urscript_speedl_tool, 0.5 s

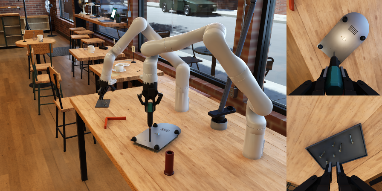R -308 763 2028, -25 96 12, -42 0 -91, 10. L 37 587 1397, 1 100 0, 99 -1 13, 27. Camera 1576, 0 35 94, 100 0 0

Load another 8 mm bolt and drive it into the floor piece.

speedl(in_tool([0.010, 0.000, 0.036, 0.00, 0.00, 0.00]), a=5) # right
rq_move(225) # right
speedl(in_tool([0.001, 0.000, 0.009, 0.00, 0.00, 0.00]), a=5) # left
rq_move(203) # left
